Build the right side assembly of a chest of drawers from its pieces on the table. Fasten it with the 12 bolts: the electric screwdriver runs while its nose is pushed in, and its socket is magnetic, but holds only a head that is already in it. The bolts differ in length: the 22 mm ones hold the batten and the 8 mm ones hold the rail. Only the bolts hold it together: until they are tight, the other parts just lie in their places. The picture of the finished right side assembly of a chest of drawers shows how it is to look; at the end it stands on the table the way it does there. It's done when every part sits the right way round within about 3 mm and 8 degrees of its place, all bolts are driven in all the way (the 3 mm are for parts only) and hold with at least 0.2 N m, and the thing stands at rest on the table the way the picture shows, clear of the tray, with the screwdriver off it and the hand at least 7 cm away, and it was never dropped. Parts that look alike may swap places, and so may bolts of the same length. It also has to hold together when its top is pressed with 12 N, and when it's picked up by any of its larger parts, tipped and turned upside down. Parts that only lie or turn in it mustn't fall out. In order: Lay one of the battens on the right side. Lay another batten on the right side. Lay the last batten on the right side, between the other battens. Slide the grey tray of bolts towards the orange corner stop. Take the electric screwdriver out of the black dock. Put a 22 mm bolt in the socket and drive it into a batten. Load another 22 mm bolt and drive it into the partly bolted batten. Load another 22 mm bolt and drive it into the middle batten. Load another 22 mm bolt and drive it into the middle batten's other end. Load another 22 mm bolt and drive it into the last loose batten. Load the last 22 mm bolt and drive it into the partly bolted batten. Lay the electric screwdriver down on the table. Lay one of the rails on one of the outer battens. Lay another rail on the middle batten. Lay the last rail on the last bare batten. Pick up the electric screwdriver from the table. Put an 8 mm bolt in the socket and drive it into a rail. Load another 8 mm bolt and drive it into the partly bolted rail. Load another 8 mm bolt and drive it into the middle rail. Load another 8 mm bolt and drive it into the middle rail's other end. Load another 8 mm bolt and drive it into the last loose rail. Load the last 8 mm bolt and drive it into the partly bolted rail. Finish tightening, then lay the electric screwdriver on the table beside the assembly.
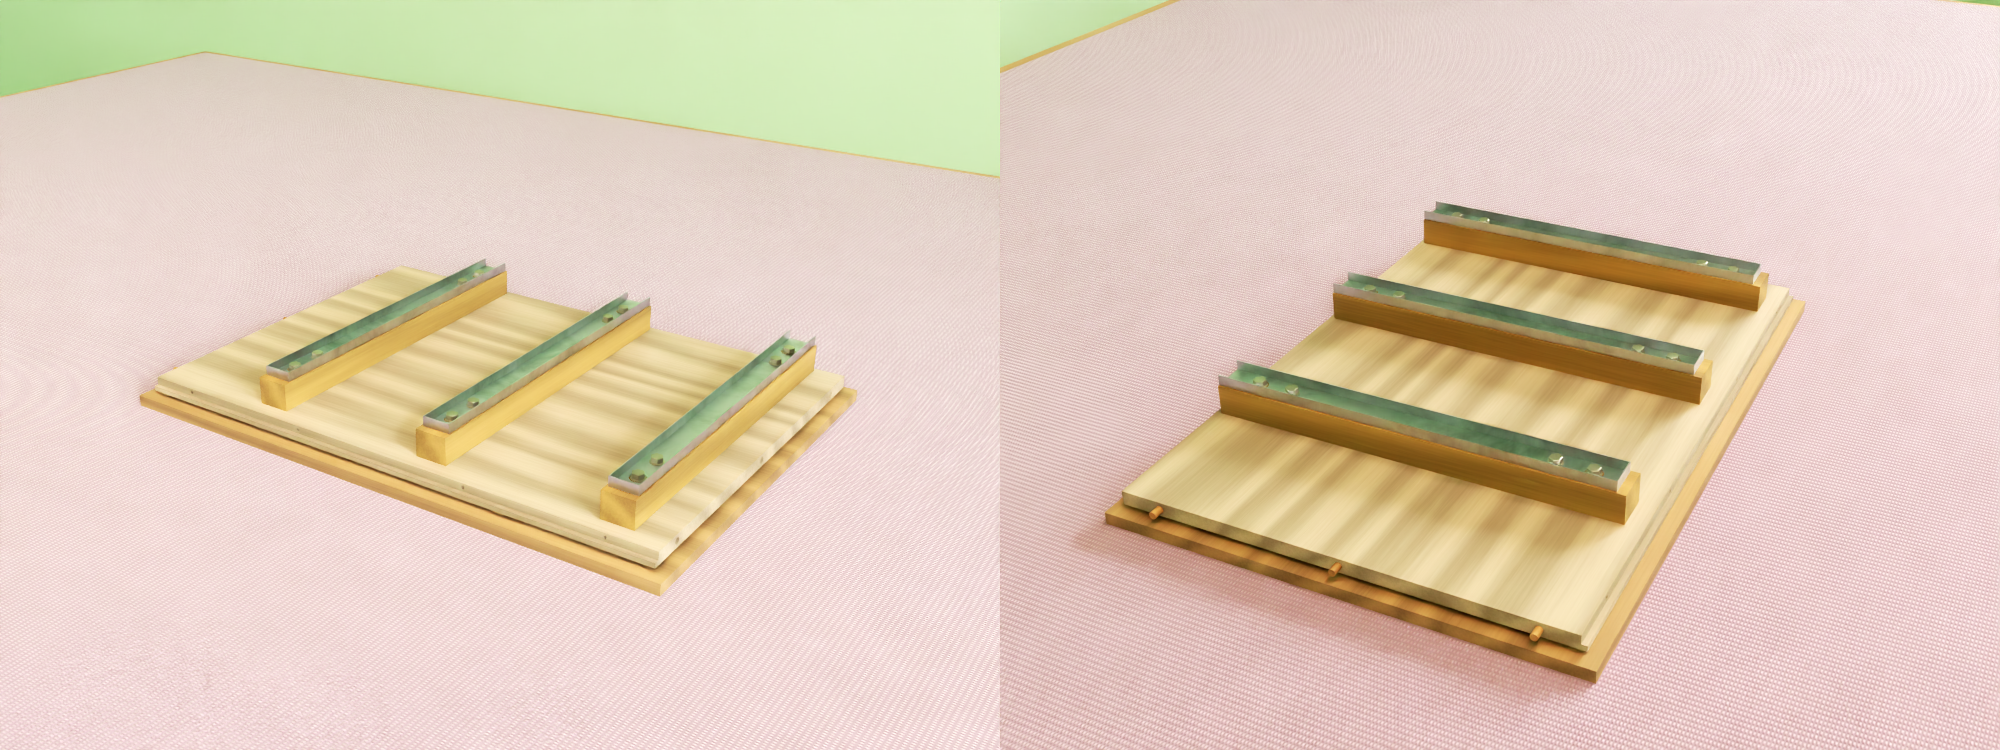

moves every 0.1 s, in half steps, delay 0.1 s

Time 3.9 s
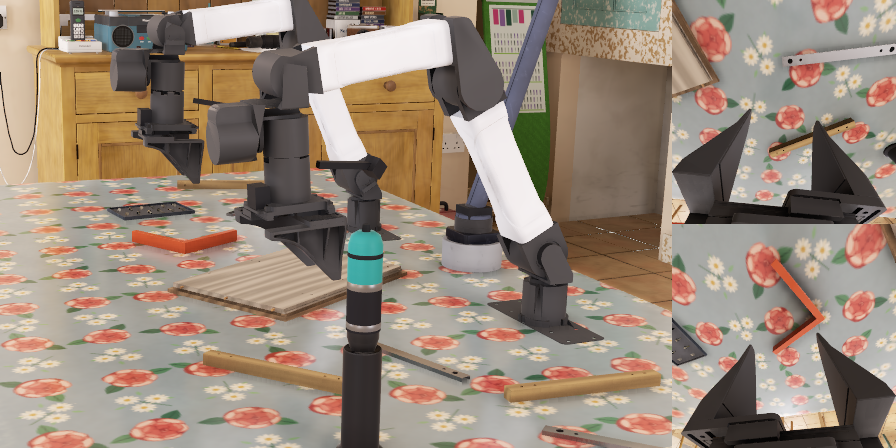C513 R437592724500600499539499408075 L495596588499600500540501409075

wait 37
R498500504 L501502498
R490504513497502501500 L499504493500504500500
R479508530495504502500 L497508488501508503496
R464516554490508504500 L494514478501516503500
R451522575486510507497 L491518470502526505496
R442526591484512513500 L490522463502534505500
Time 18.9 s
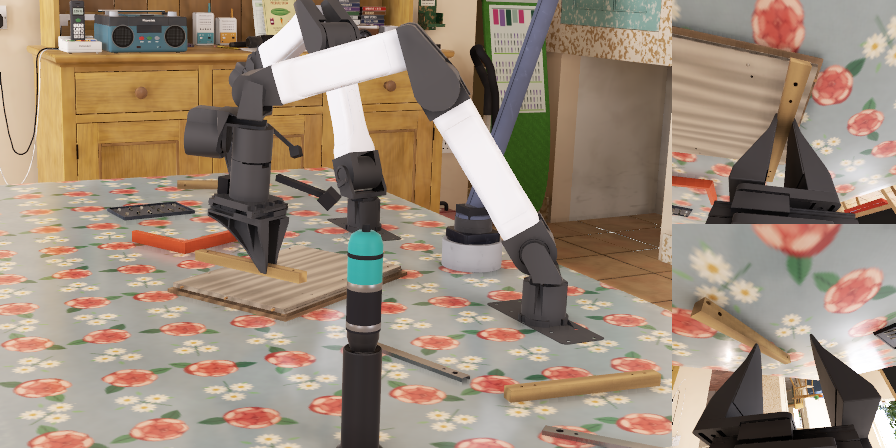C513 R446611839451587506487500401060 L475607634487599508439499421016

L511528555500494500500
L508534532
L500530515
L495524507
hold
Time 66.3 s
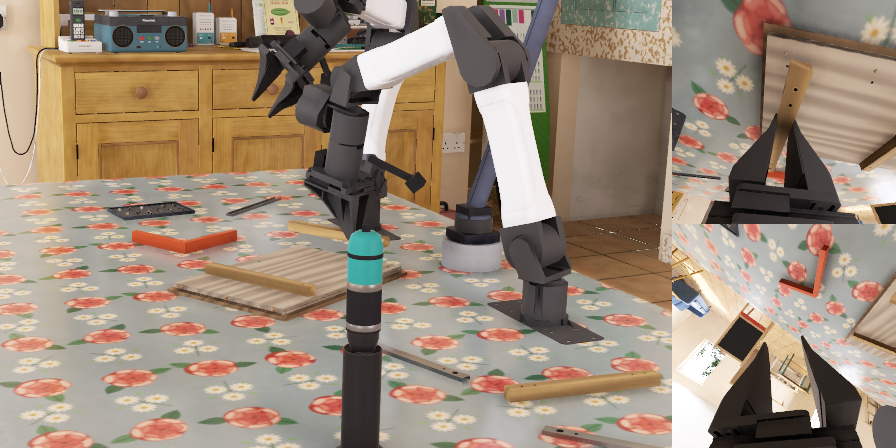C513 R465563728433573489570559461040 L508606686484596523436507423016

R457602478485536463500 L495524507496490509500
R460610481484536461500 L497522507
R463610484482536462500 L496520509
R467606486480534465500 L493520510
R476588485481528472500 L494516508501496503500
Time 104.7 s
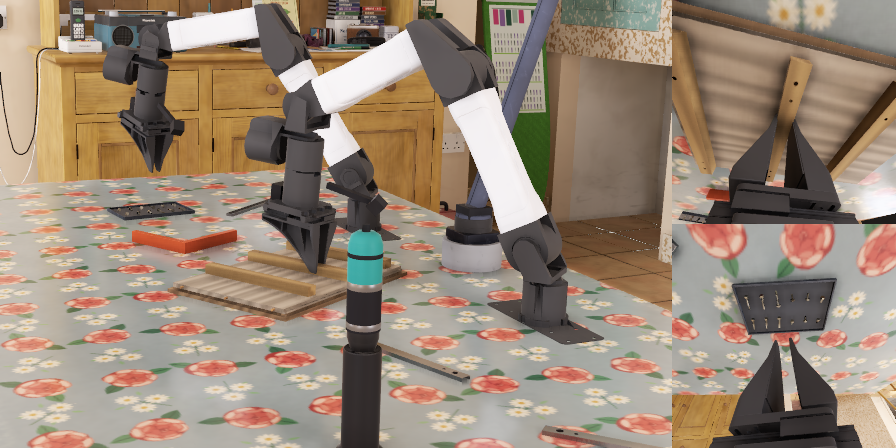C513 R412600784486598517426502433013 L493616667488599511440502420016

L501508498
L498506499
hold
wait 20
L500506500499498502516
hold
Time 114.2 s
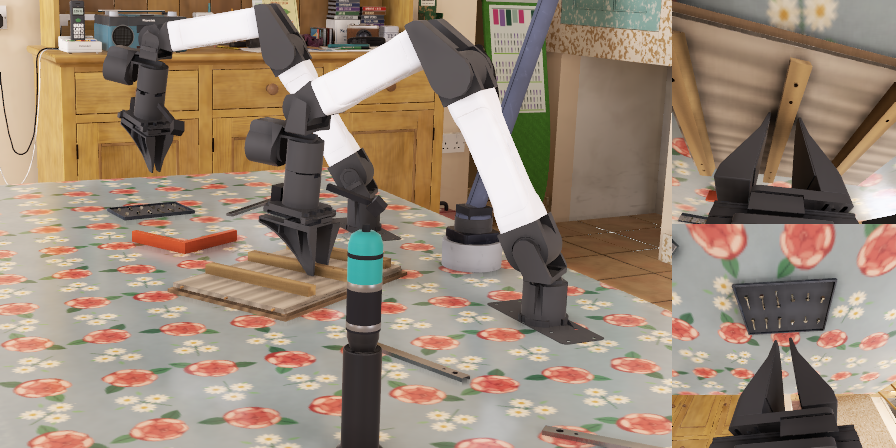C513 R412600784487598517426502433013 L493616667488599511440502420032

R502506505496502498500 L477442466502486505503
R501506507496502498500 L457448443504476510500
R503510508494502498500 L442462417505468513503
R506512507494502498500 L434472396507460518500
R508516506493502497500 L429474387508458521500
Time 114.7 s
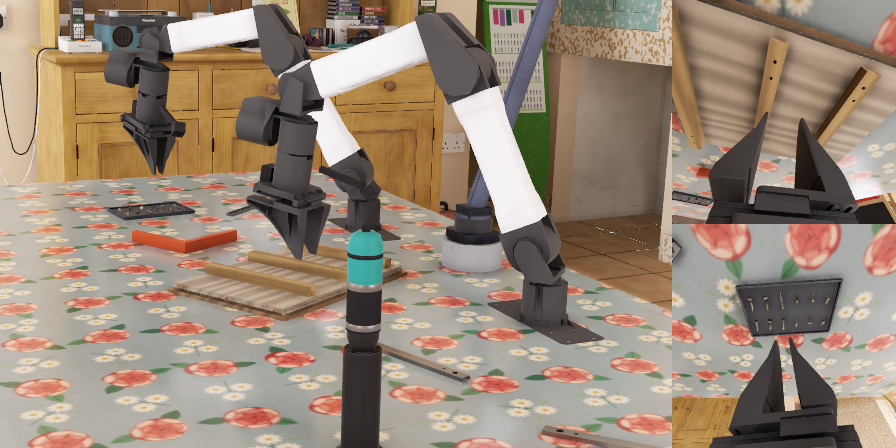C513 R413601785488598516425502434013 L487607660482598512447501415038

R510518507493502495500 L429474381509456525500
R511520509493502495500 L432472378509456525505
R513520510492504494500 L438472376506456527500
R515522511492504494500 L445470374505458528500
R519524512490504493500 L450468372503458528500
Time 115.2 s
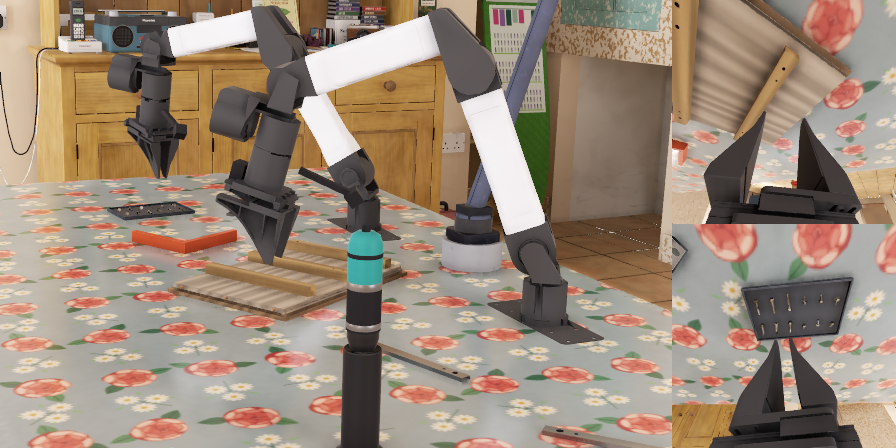C513 R415604787491599514423502436013 L475603636467594508473499404043

R521524513490504493503 L457466371503458528505
R521524513489504495500 L462464369501458529500
R521524511489504495496 L471464368501460529500
R519524510489504495500 L478464367499460528500
R516524509489504495500 L486462364499460528505
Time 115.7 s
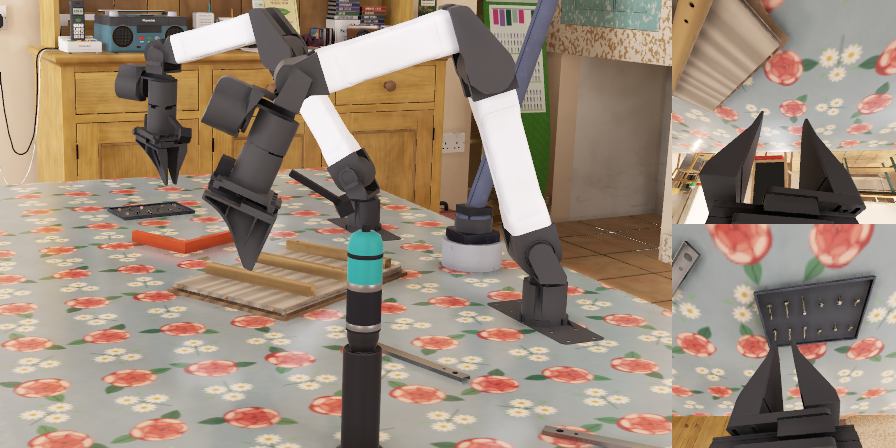C513 R419608790496600509420502440012 L469598610453588498500498400048

R514522508491504496500 L493462362497460527500
R515522506491504496500 L503462364495460526500
R513520505493504497500 L511460366495462526500
R511520505492504499500 L519460364494462525504
R508518506492504499500 L525458360491462527500
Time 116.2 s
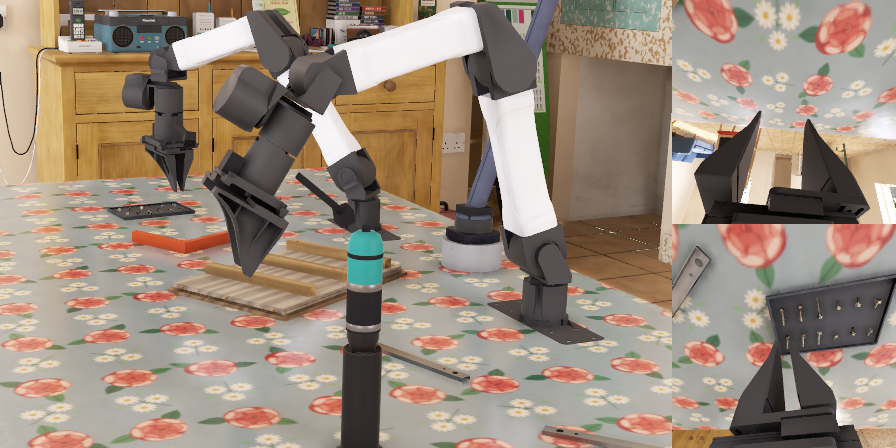C513 R423611792500600504418502443012 L470592583443581483526498403053

R507518505 L532458364491462527503
R503516503494502499500 L539456369489462526500
R503516503 L547454374490462524500
R501516503496500500500 L556452378488462523500
R501516503 L565454382486462522504
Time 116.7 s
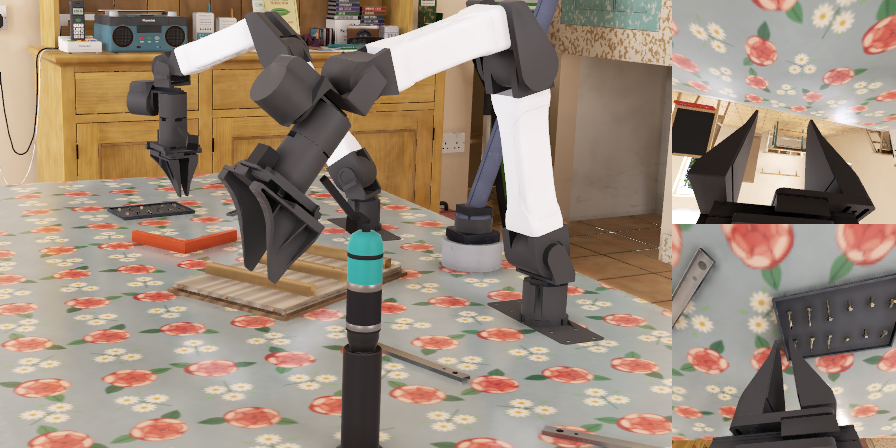C513 R425614794501600501417501445012 L478586557440572464549497413060

R501516503 L575456386486462522500
R500514500 L578456388484462522500
R500514500 L582454389482464521500
R498512499 L586450391481464518505
L590448395481464518500
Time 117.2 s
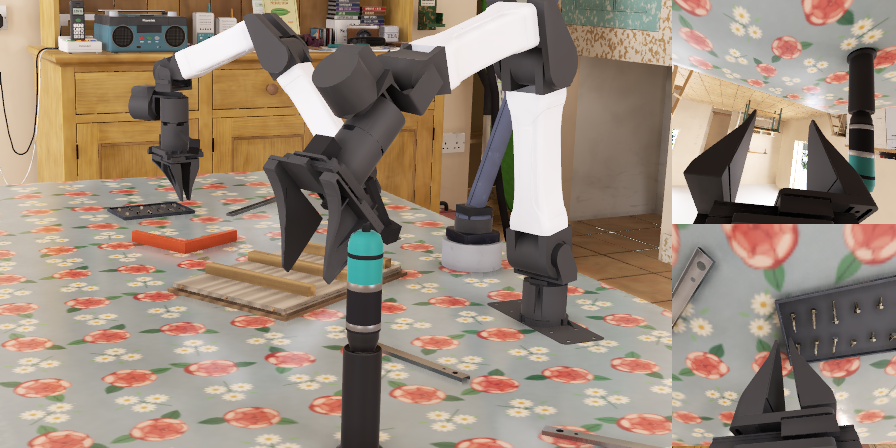C513 R426616794502600500416501445012 L493579536444562446568498427064

R496508498 L588448405482466516500
L585452419483468514500
L567460439486476512500
R498506499 L545470460489482511500
L525480478492490508504
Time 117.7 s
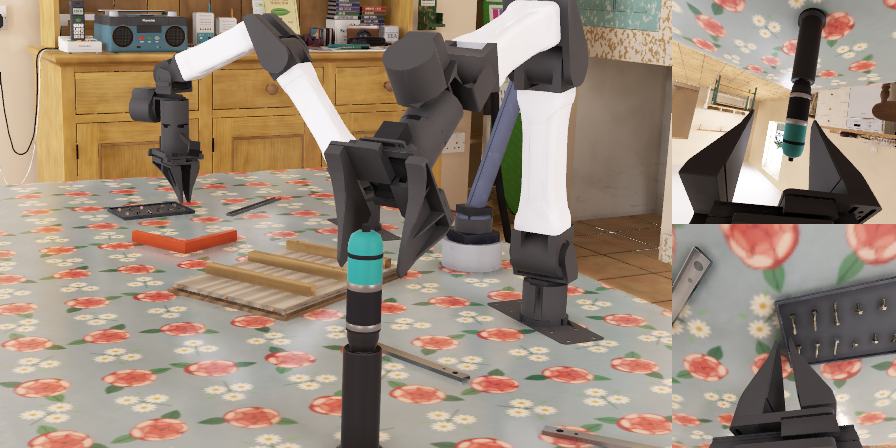C513 R425617794501600500416501445012 L510571519452552429582498443069

hold
hold
L499494497497498503497
L499494497
hold
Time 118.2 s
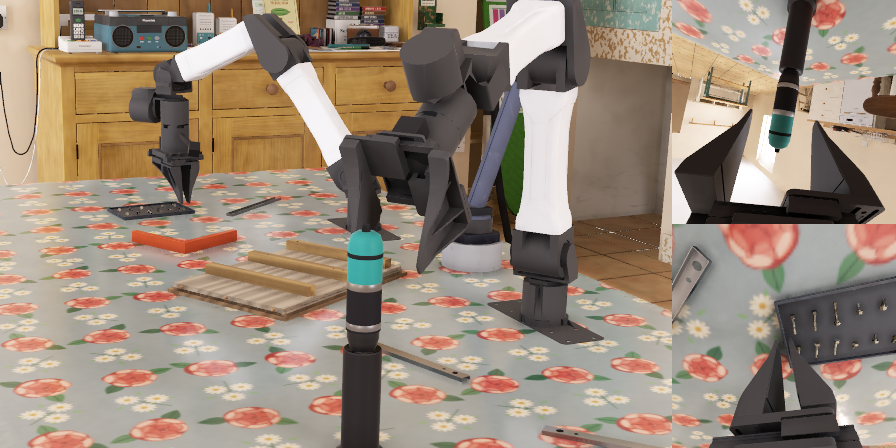C513 R425617794501600500416501445012 L513570516454549426584498446071

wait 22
R498506499
R498508499
R498514499
R498518499
R498518499
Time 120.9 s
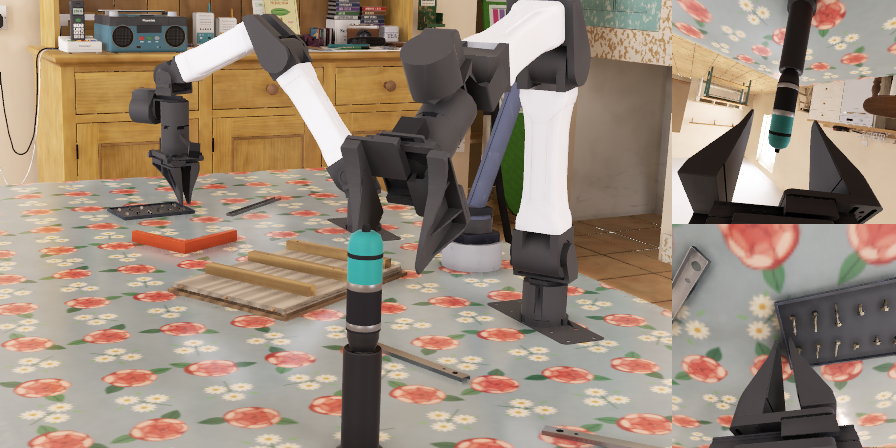C513 R426618794501600500416501445012 L513570516454549426584498446070

R497514501
hold
hold
hold
hold
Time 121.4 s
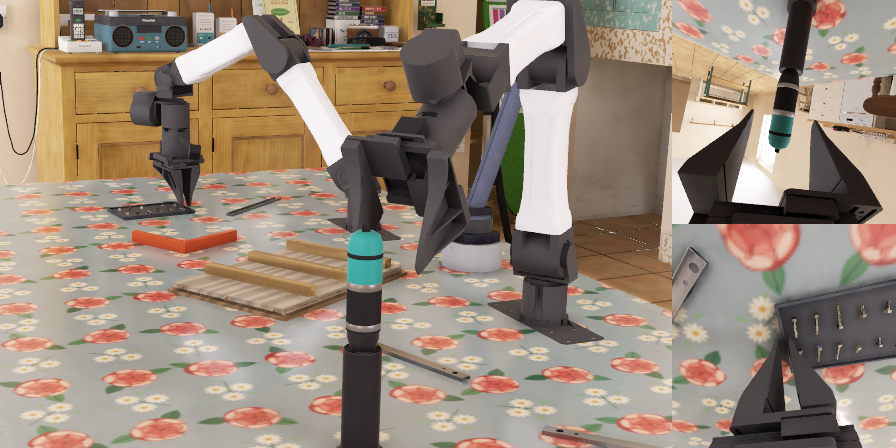C513 R426619794501600499416501445012 L513570516454549426584498446070

hold
hold
hold
R497508503500500500487
hold
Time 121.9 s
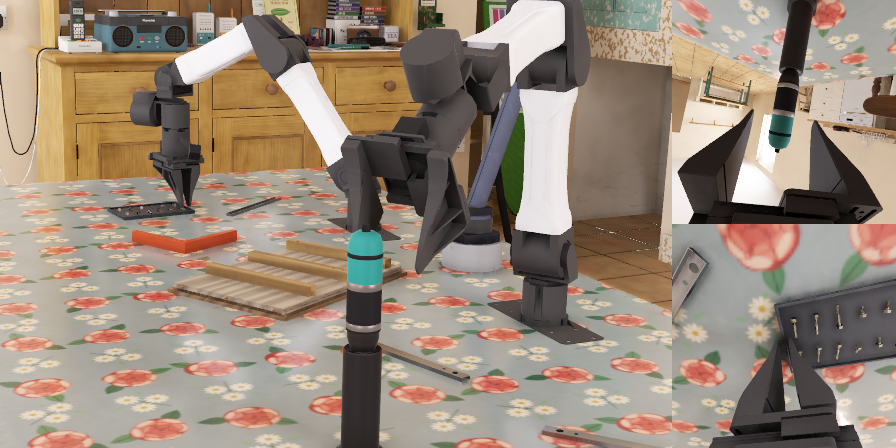C513 R426619794501600499416500445011 L513570516454549426584498446070

hold
hold
R499506502
R500500496502502501500
R502496490502506501500
R507494483502514501500
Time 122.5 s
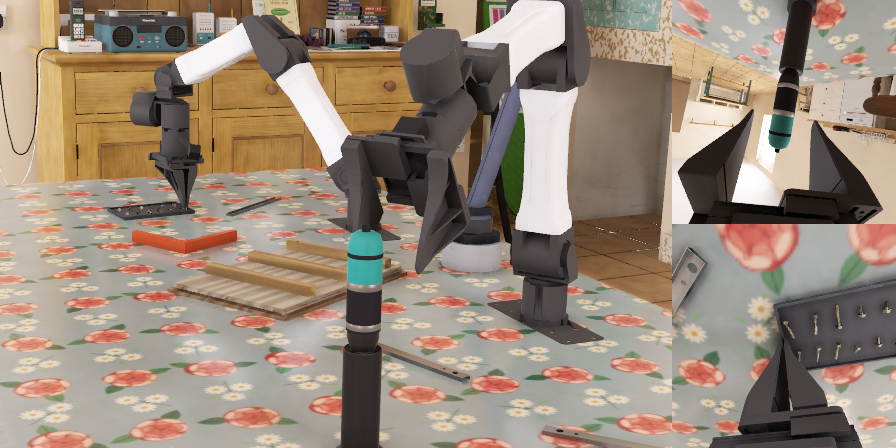C513 R425619794501600499416500445002 L513570516454549426584498446070

R513492475502522501500
R518494462500532500500
R523494451496540498500
R525496446496546498500
R525496441494550498500
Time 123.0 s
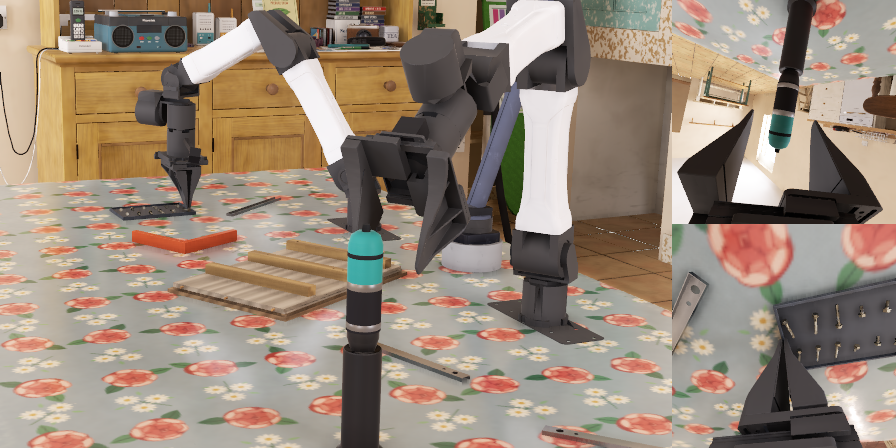C513 R428619790499600502411500454002 L513570516454549426584498446070

R524496438493550497500
R523496436493552497500
R522496433490552498500
R522494429490554498500
R520496428488554497500
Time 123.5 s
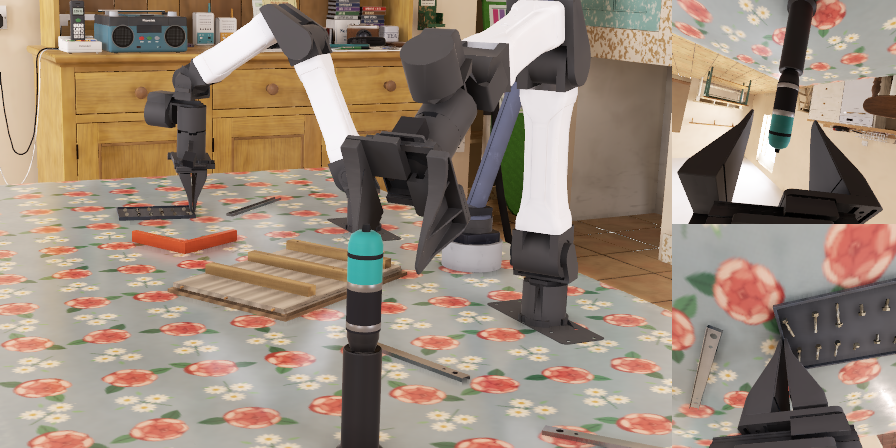C513 R431619782498600504403499476002 L513570516454549426584498446070

R519496430488552497500
R517498435489546495500
R516500442487540495500
R514500452487534495500
R514502458
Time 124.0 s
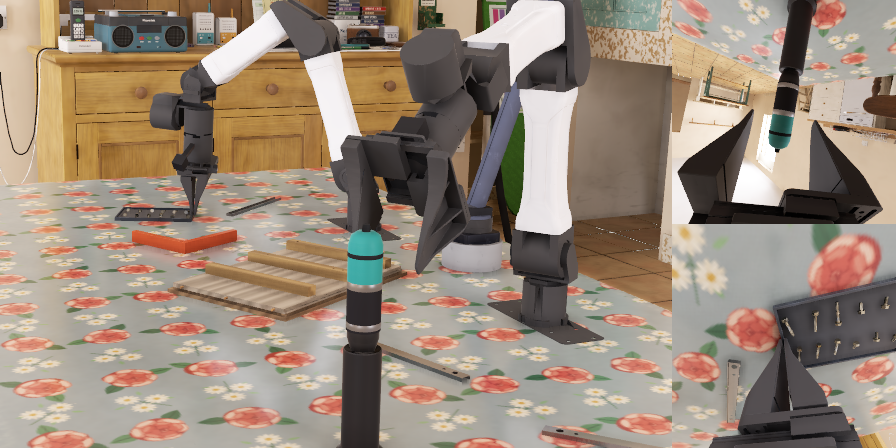C513 R432620774498600506400498498002 L513570516454549426584498446070

R514504467
hold
hold
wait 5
R515504476486512492515
R515504476486512492508
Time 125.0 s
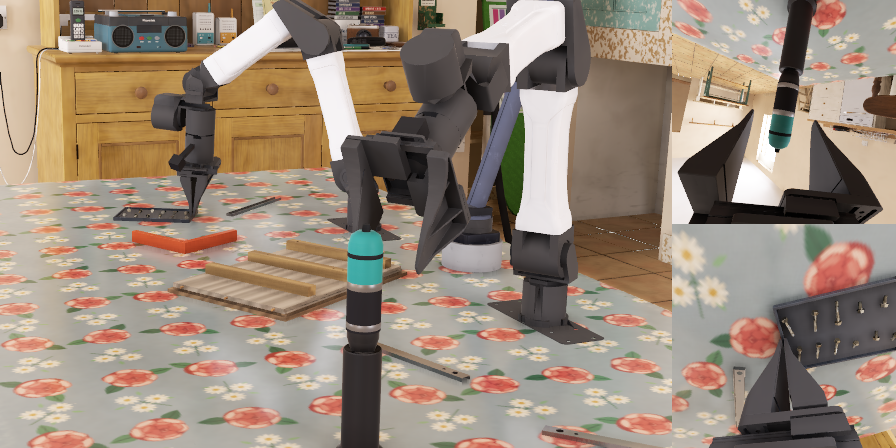C513 R432620773497600505400497504002 L513570516454549426584498446070

hold
hold
R510500487493502495500
R505494498499498497500
R498484510506494502500
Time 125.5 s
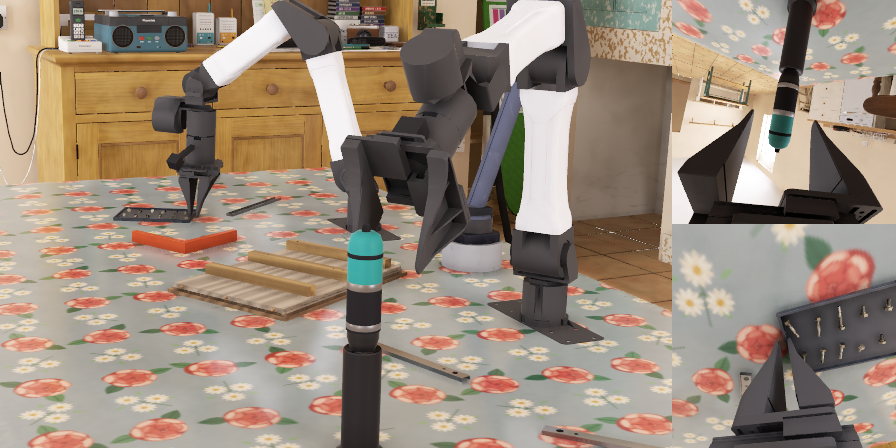C513 R433620771499600501400498508010 L513570516454549426584498446070

R496468509508494501500
R497452501511496500505
R504440480512506497500
R517434455513518490500
R527436442513530486500
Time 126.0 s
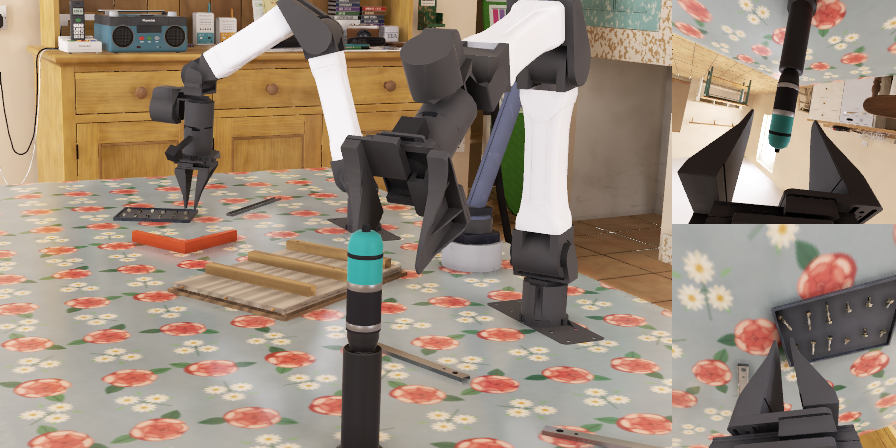C513 R431614771496600505400495506015 L513570516454549426584498446070

R531440442513538484500
R532454455513536484500
R529468473512530488500
R524482490508522491503
hold
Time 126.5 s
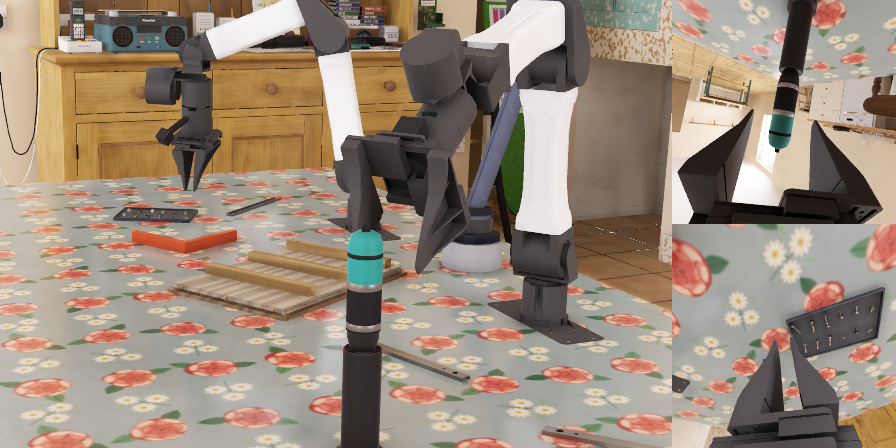C513 R433604760502599511402500519015 L513570516454549426584498446070

R508496506506510496495
hold
R500498504503504499500
hold
R501498503
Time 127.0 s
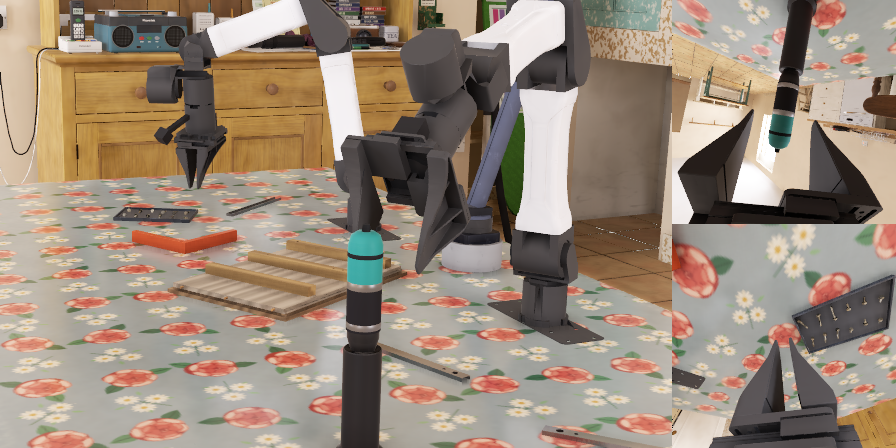C513 R435603760505599513403502524013 L513570516454549426584498446070

hold
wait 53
L501494498499498502503
L497498492
L493502486499500502492
L487514475
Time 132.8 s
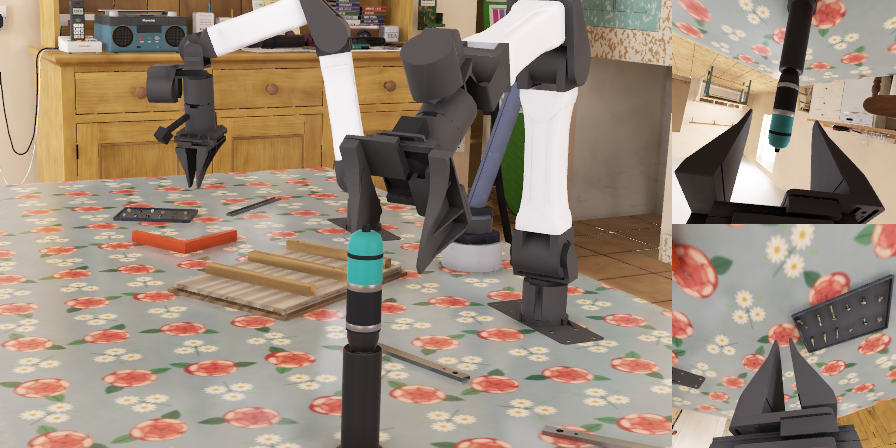C513 R435603760505599513403502524013 L513570516454549426584498446073

L481528464499500502493
L476534455
L474534450497502503496
L471528451
L469520454494502504497
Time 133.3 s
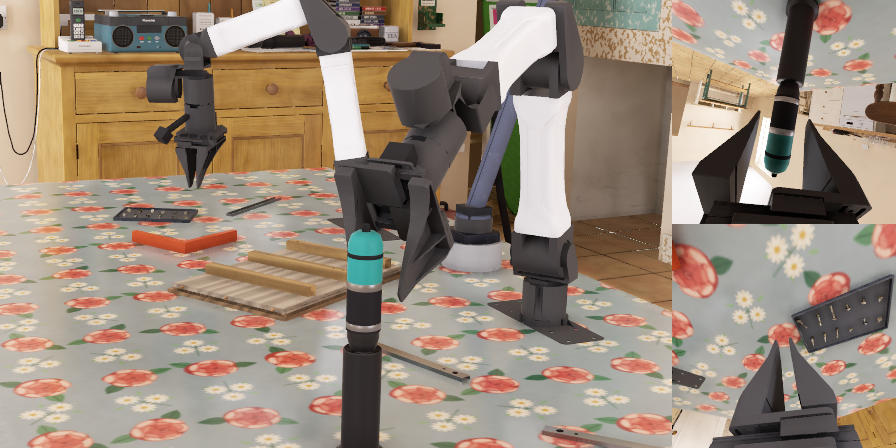C513 R435603760505599513403502524013 L510577510454551427584499446055

L471514461
L474508469
L482504477
L486500483
hold
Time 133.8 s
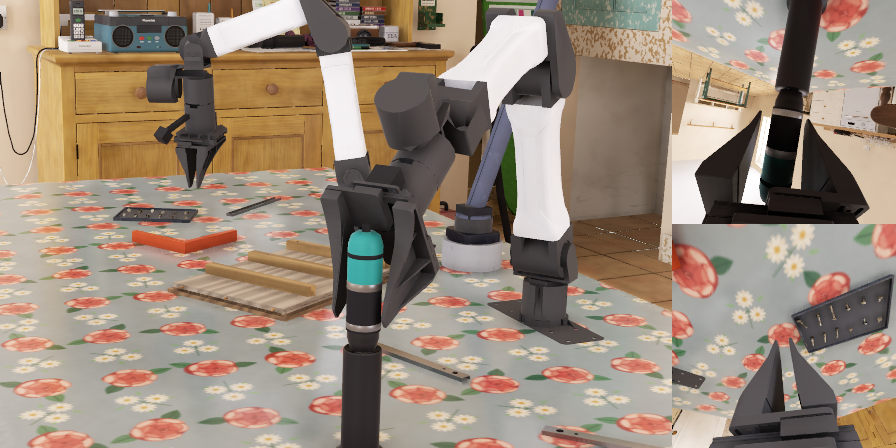C513 R435603760505599513403502524013 L506581505453550427584498445052

L493496491
hold
hold
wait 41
L497496497499502502460
L497496497499502502460
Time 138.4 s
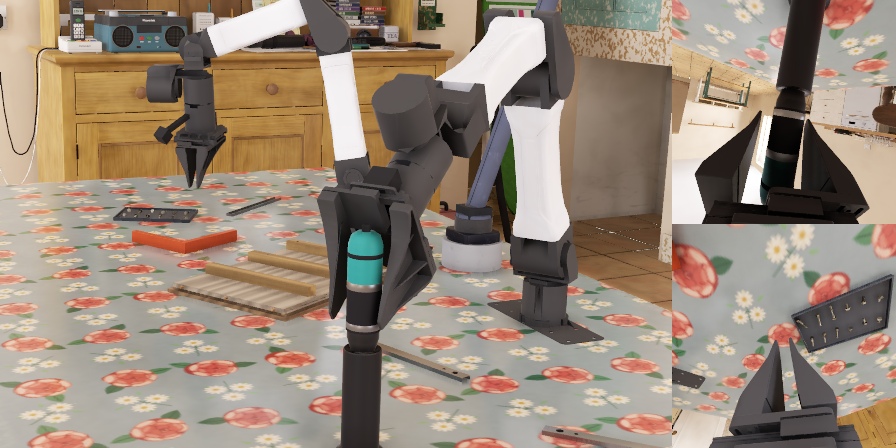C513 R435603760505599513403502524013 L505581504453549427584498445052

L497496497499502502460
L494498499499502502490
L493490497497502503490
R499502502500500500500 L496474494493502506490
R497504503 L498460490491502507500
R497504503498498499500 L495448491
R495506502 L492436492488502508500
L493426491
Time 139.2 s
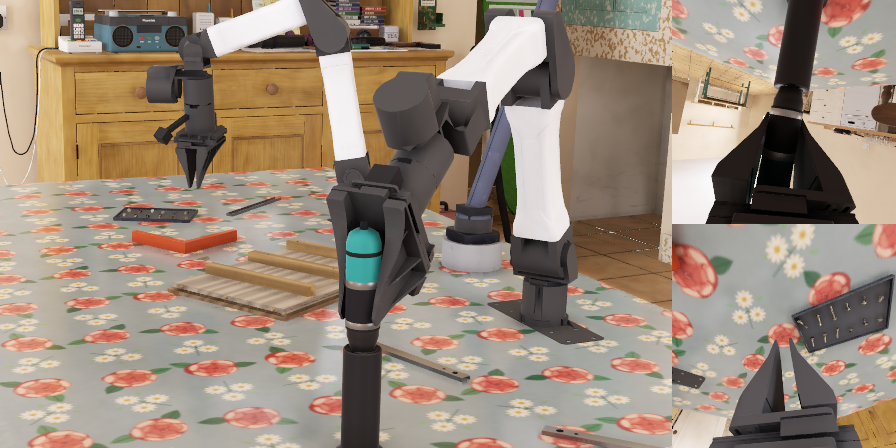C513 R435603760506599513403502525013 L506579503453549426584498446035

R494502499497496501500 L494416489488502508500
R494502499 L493408491
R492502499 L492398492
R489504500496496500500 L491394496494504504500
R489504500 L488392497
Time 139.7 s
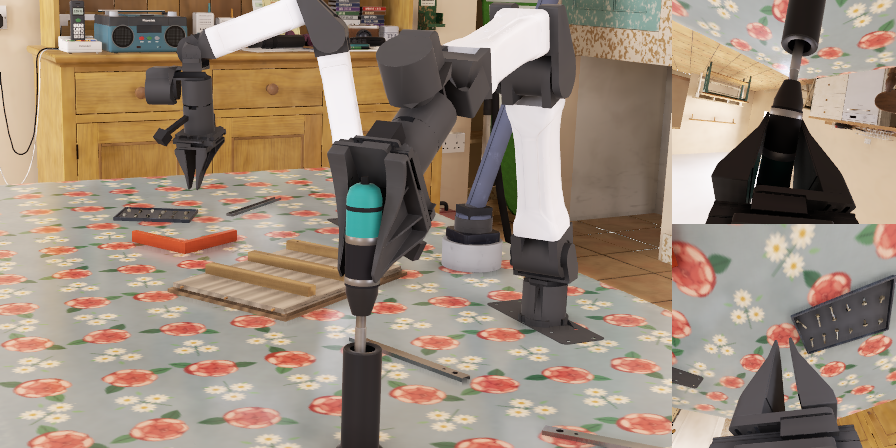C513 R434604760506599513403503524013 L505566503452546425584498446035

R489504500495496502500 L485396500495504502500
R489504500495496502500 L474404511492510503500
R489504500495494502500 L461410529488516502500
R487506501 L437424551483526504500
R487506501495494502500 L413446576482536501500
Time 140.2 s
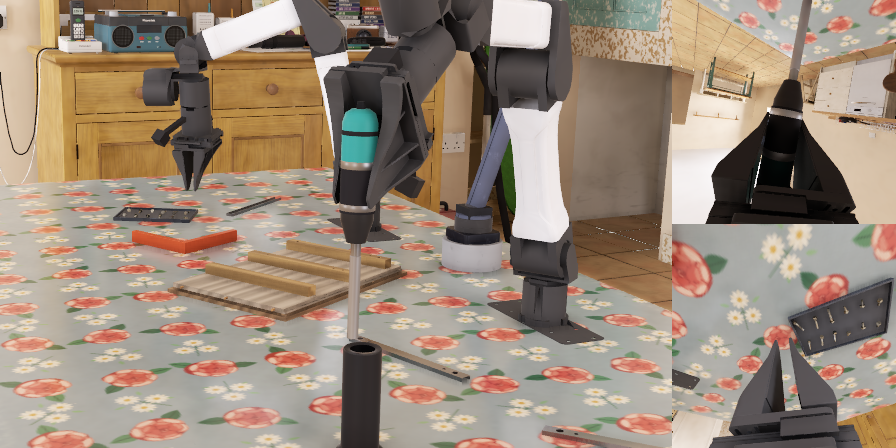C513 R433605761506599511403503522013 L502549505449544426582498443035

R486506503495494502500 L400458592478544501500
R485506505495494502500 L395460599475548502500
R485508505495492502500 L398456602470550505500
R484508506495492502500 L402448608466550507500
R484508506495492502500 L407446612466550509500
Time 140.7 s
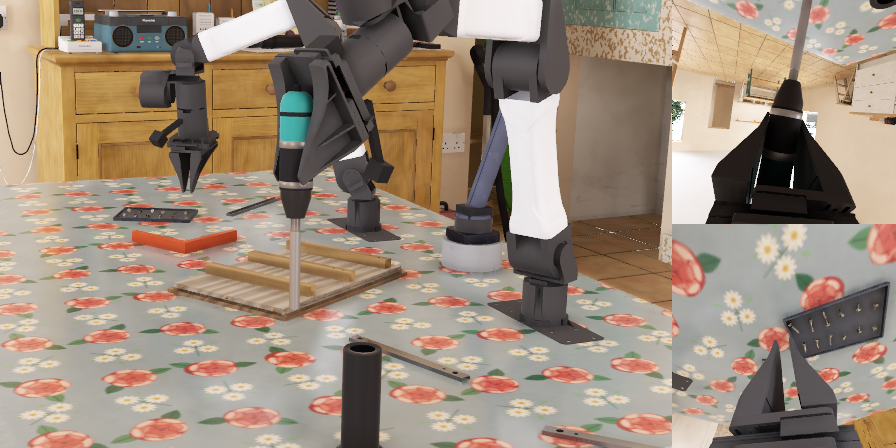C513 R431606762505599509402503520013 L486548525433544439564492424035

R482508506495492502500 L411450617465550511500
R482510506493492501500 L418454617467550512500
R483510504492492503500 L422458621466552514500
R482510506492492503500 L430456623465552516500
R484510506492490503500 L435456627466552518500
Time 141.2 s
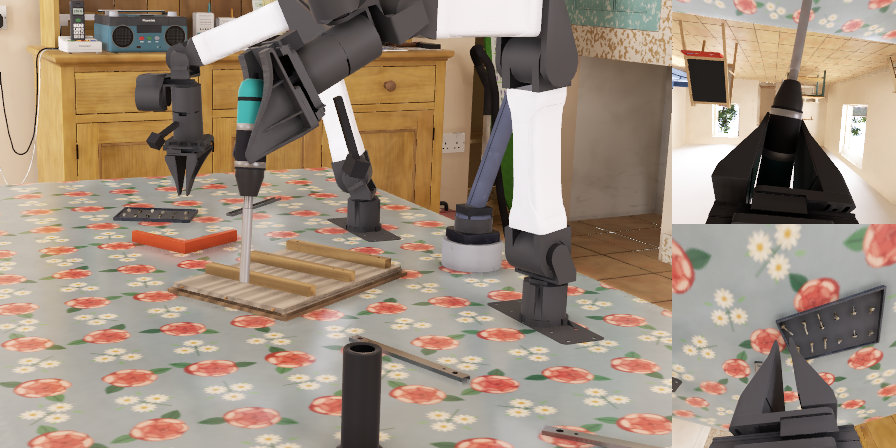C513 R429608764505600507402504517013 L472548550418539458538483409035

R482510507 L443454630465552520500
R484510506494490504500 L447454636466552523500
R484508506494492504503 L453454641466552523500
R485508505494492504500 L457456642468552525500
R485508505495492502496 L458460639467552527500
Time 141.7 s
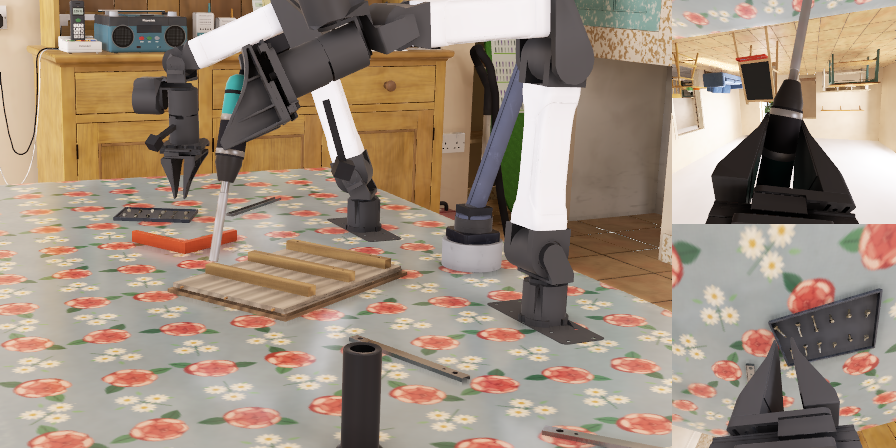C513 R427610766504600504401503513016 L465549577407533482509473404035

R485508505495492502500 L454466635468550530500
R487510505495492502500 L445476629468550530500
R489510506 L436482625469550532500
R490510504495494502500 L432486625469550537500
R488510503494494504500 L431488627470550539500
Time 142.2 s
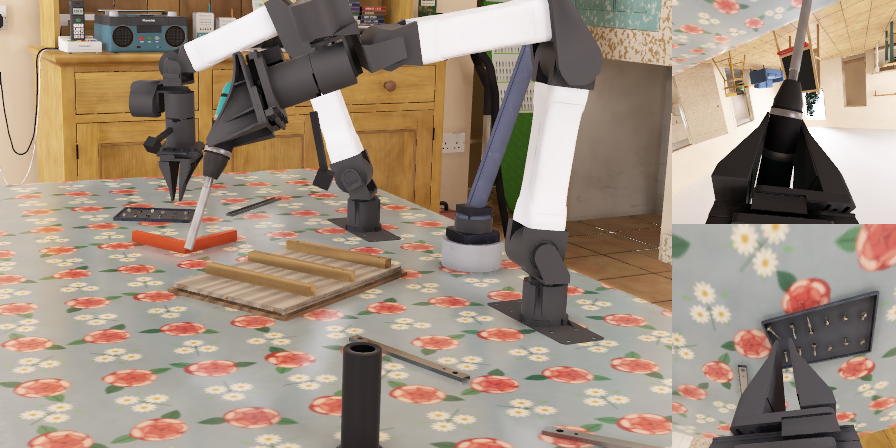C513 R425611767504600503401503510012 L459553603404527508482462409035

R488510503 L438486630471550542500
R488510503496494505500 L447482634472548545500
R488510503497494503500 L458480639473548547500
R490510504497494503500 L469480645475548548500
R490508504 L480478648477546549500
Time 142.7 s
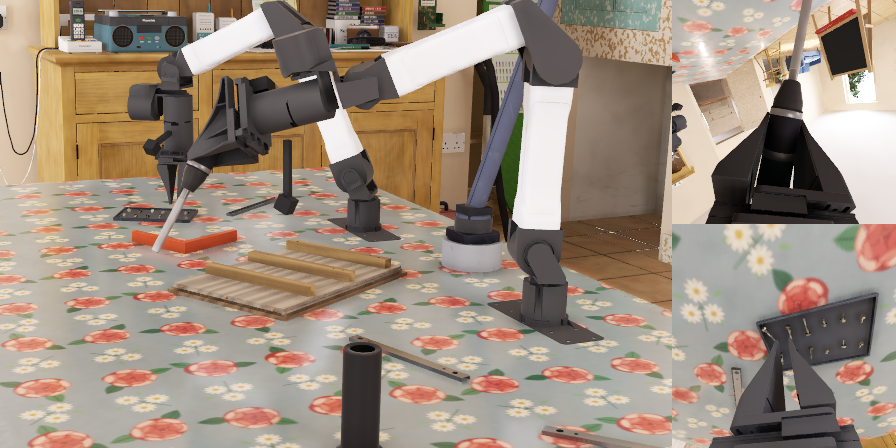C513 R424613768503600501400503508012 L451563629408521533461449423035

R492508503497494503500 L490474646481546550500
R493508501 L500470643483546551500
R496510500 L509468643484544554500
R496510500 L522466642485544555500
R496510498 L534468640489544556500
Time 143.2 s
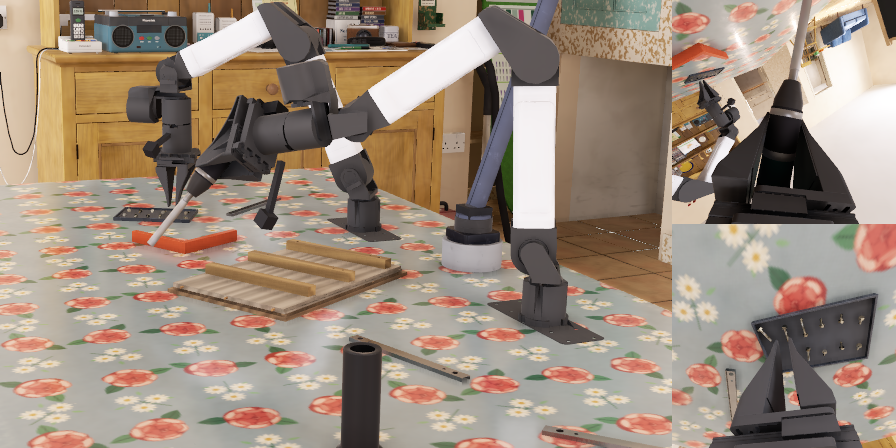C513 R423614769502600500400502506012 L453570656419514557449437442035

R496510498497498501500 L546468637492544555500
R496510498 L557466633494544556500
L564462631495544557500
R497508501 L568456631496542559500
R498506499497498501500 L570452632500542561500
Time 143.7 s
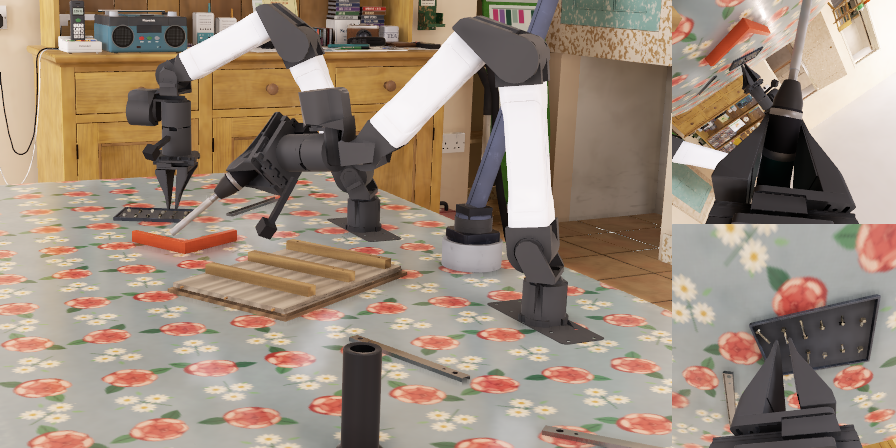C513 R423616769502600500400502506012 L464576682436506576446425461035

R498506499 L568446636501542564500
R499506497 L569442634505540565500
L571442630506540568500
R499506497 L578442624509538567500
L586442619513538566500
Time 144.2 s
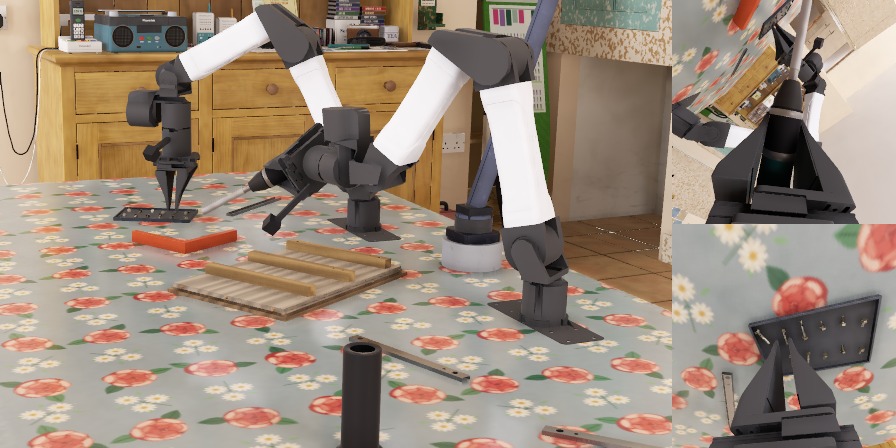C513 R423616769502600500400502506012 L478579707457498590455414477035

R499506497 L594442612516538565500
L600444601518536564500
L593446583519528558500
R497506497 L571448563517518551500
L544456540514508539500
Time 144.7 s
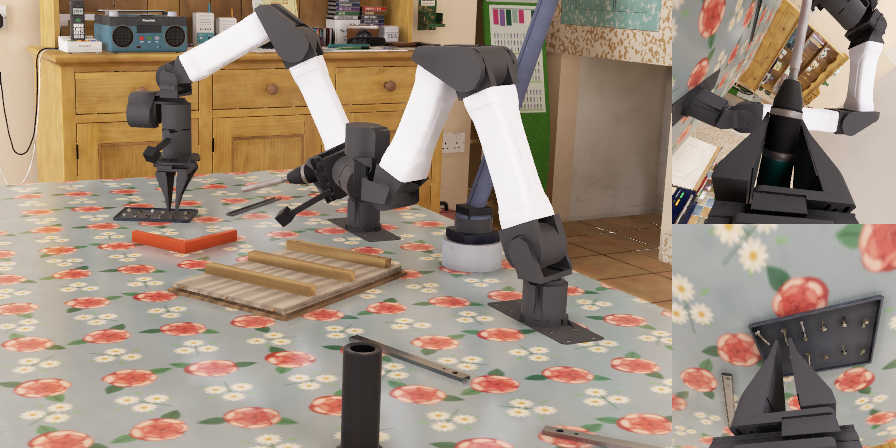C513 R423617769502600500400502506012 L495581727481490598470406484035

L515468521511498526500
L497474507508494517500
L489474500
L489470495508492512500
R499504497
